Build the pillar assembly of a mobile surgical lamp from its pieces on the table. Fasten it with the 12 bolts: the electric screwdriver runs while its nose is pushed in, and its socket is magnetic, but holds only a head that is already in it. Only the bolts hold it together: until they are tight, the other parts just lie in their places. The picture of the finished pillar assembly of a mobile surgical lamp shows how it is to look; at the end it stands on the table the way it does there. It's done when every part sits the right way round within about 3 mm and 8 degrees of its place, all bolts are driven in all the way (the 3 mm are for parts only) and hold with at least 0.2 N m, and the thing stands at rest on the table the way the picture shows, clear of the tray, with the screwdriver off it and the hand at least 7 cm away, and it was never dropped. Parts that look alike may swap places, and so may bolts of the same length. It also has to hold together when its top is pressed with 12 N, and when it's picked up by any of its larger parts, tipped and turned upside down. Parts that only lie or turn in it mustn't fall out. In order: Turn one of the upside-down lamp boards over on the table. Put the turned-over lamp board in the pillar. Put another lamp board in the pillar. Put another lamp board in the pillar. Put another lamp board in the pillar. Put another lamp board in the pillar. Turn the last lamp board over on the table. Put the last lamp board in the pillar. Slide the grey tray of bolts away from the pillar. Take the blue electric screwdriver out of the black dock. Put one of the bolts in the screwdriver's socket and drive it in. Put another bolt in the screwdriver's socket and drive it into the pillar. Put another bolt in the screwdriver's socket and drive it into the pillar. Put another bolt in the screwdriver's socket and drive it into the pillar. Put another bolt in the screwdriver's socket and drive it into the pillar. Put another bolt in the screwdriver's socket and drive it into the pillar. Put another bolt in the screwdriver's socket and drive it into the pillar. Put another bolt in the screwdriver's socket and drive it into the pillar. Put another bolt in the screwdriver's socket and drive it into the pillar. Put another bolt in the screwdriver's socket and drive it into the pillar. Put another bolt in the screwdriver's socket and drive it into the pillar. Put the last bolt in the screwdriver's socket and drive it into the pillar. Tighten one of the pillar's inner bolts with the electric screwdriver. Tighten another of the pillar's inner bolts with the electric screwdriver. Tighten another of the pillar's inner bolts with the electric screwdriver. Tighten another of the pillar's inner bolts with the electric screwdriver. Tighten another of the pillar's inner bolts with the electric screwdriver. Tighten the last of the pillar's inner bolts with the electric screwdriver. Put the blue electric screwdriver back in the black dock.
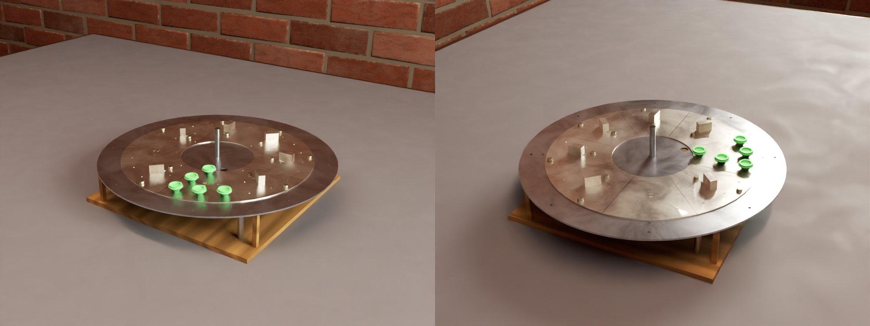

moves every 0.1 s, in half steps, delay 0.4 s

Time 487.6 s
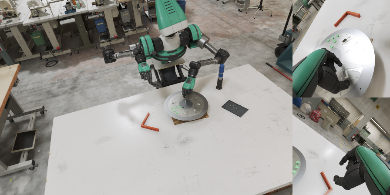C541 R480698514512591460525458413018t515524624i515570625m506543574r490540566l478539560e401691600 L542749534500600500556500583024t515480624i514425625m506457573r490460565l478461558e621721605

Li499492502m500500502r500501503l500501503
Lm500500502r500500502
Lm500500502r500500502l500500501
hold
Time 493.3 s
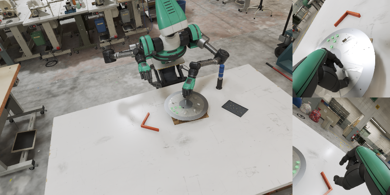C541 R480698514512591460525458413018t515524624i515570625m506543574r490540566l478539560e401691600 L542749533500600500556500583019t515477625i515430625m507456574r490460566l479461559e620721604

Lt500496499
Li500497500
Lt500495499i500496500
hold
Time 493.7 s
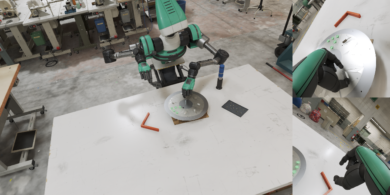C541 R480698514512591460525458413018t515524624i515570625m506543574r490540566l478539560e401691600 L541749532500600500556500583019t516478625i515432626m507456574r490460566l479461559e619721604

Lt500494499i500496500
hold
Lt499494499
hold
Lt500494499
L500502500t500493499
L500500503
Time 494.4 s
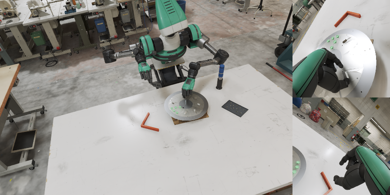C541 R480698514512591460525458413018t515524624i515570625m506543574r490540566l478539560e401691600 L541749532500600500556500583020t515478624i515429625m507456574r490460566l479461559e619721604

L501496504
L500488503
L500478503i500501500
L500472503t501498500i500502500
L501470502t500501501
L500472500t500504501
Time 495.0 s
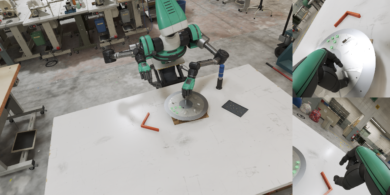C541 R480698514512591460525458413018t515524624i515570625m506543574r490540566l478539560e401691600 L541749533500600500556500583018t514475624i515428625m507456574r490460566l479461559e620721604

L500482500t500504501i500501500
Lt500503500
hold
hold
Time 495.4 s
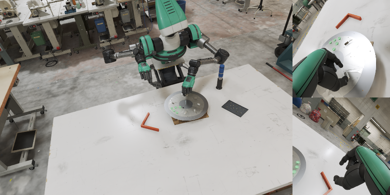C541 R480698514512591460525458413018t515524624i515570625m506543574r490540566l478539560e401691600 L541744533500600500556500583014t515472624i515429625m507456574r490460566l479461559e620719603

hold
hold
hold
hold
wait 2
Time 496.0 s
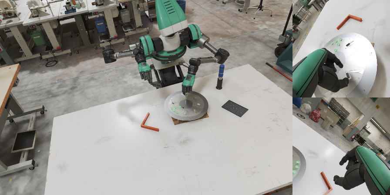C541 R480698514512591460525458413018t515524624i515570625m506543574r490540566l478539560e401691600 L541742533500600500556500583018t515476624i515430625m507456574r490460566l479461559e620718603

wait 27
L500502500
L501512502
L503522503
L503528503500502500500
L503528500
L503522500e505502506
L501516502
L500508500
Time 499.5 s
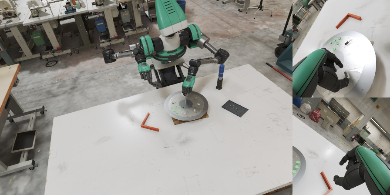C541 R480698514512591460525458413018t515524624i515570625m506543574r490540566l478539560e401691600 L542746534500600500556500583018t515476624i515430625m507456574r490460566l479461559e620720604

hold
hold
hold
hold
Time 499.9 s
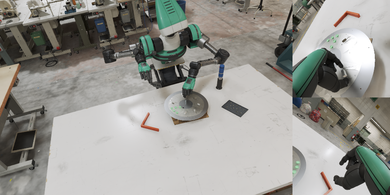C541 R480698514512591460525458413018t515524624i515570625m506543574r490540566l478539560e401691600 L542749533500600500557500583018t515476624i515430625m507456574r490460566l479461559e621721605

hold
hold
L500504503t501500500
hold
L499504506
hold
L498504504502498499500
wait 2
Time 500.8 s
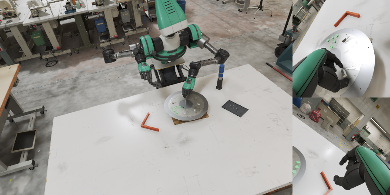C541 R480698514512591460525458413018t515524624i515570625m506543574r490540566l478539560e401691600 L542749533500600500556500583018t515476624i515430625m507456574r490460566l479461559e621721605

hold
hold
Lt500500501
hold
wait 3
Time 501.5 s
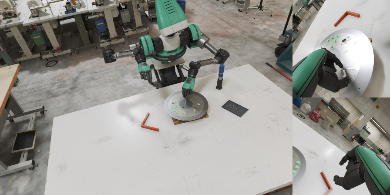C541 R480698514512591460525458413018t515524624i515570625m506543574r490540566l478539560e401691600 L542749534500600500556500583018t515476624i515430625m507456574r490460566l479461559e621721605

hold
Lt500501499
Li500501500
L501500502
L501498502t499501500
L500494500
L498486501t500499500
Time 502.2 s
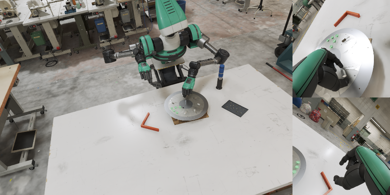C541 R480698514512591460525458413018t515524624i515570625m506543574r490540566l478539560e401691600 L542749534500600500556500583018t515476625i515430625m507456574r490460566l479461559e621721605

L498478501t500499500
L499474498
L499474498
L500480500
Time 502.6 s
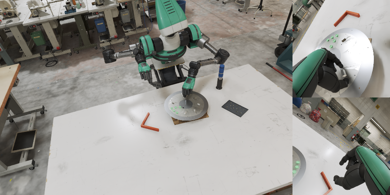C541 R480698514512591460525458413018t515524624i515570625m506543574r490540566l478539560e401691600 L542749534501600500556500583018t515477624i515431625m507456574r490460566l479461559e621721605

L501486502i500499500
hold
hold
L500500500
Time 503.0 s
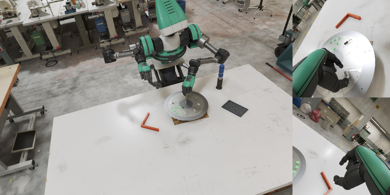C541 R480698514512591460525458413018t515524624i515570625m506543574r490540566l478539560e401691600 L542743534501600500556500583018t515476624i515431625m507456574r490460566l479461559e620718603

hold
hold
hold
hold
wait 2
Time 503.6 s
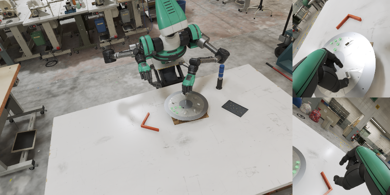C541 R480698514512591460525458413018t515524624i515570625m506543574r490540566l478539560e401691600 L542742534501600500556500583018t515476624i515430625m507456574r490460566l479461559e620718603

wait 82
L507484502498498501500
L518462506497494503500
L530436509494490502500
L537418511494486502500
L548412515494484502500
L562416519491480502500
R515506503501498502500 L578432522490476503500e550472544
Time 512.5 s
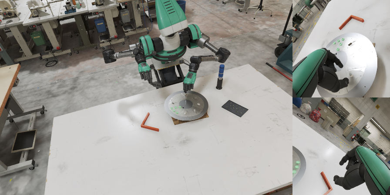C541 R480698514512591460525458413018t515524624i515570625m506543574r490540566l478539560e401691600 L545735535499600498552502585018t515476624i515430625m507456574r490460566l479461559e623716604

R536516506505494503500 L590450521488474505500
R559528508509490505500 L597462523488474505500
R576538510512488505500 L599468525488472505500
R587544511512486505500 L598470528487472503500
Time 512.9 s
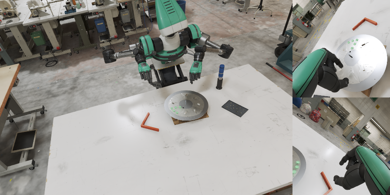C541 R480698514512591460525458413018t515524624i515570625m506543574r490540566l478539560e401691600 L556719538498600492541508591018t515476624i515430625m507456574r490460566l479461559e628711608

R591548513514486507500 L601470531486472501500
R594548513514484507500 L604470531486470501500
R597548511514484507500 L602472530486470501500e529470601
R597550508514484507500 L601476528484470500500
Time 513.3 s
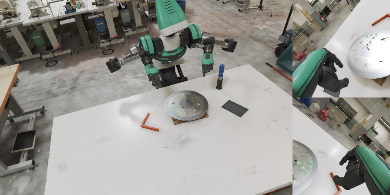C541 R496707516512594469534467412018t515524624i515570625m506543574r490540566l478539560e411707583 L579710543497598480519520596018t515476624i515430625m507456574r490460566l479461559e642707627

R596548509514484507500 L601476528486470499500
R595548512514484507500 L595478527486472499500
R595548512512486508500 L587476524486474499500
R595548512512486508500e578510469 L572480518489478499500
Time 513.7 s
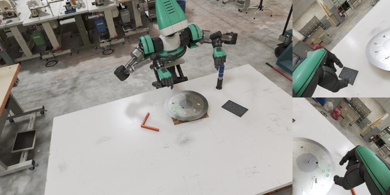C541 R514716519510597479545477414018t515524624i515570625m506543574r490540566l478539560e424714572 L599705548501595470500530595018t515476624i515430625m507456574r490460566l479461559e647703643

R594548510512484508500 L556486514492482499500
R589548507511486507500 L532494507
R582546508509486505500 L511498504
R559544506508490504500 L501500502500498500500
